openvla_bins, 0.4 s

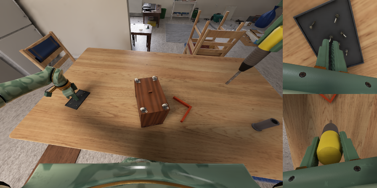R 389 -153 285, -9 59 80, -13 -80 58, 37. L -444 27 645, -1 59 81, -61 -64 47, 6. Base. Head 0 54. Camera 565, 0 -59 -81

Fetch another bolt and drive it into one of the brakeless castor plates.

128 128 128 128 128 128 0 128 132 135 128 128 128 19 128 128 128 128 128
